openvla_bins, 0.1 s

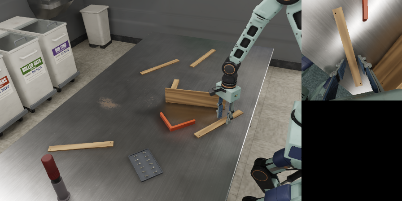R 353 79 1254, 6 80 59, -54 -47 70, 47. Base. Camera 859, -6 -80 -59

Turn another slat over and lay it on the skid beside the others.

128 130 129 128 128 128 86 128 128 128
